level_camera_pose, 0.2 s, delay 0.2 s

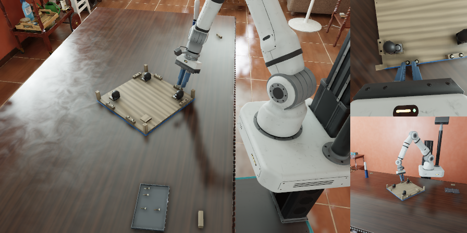R 31 735 1004, -30 91 -27, -69 -1 72, 16. Base. Camera 776, 0 68 73, 100 0 0
R508684501470591473431499572016 B500500500

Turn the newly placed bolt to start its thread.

R507683500481597487442499581016
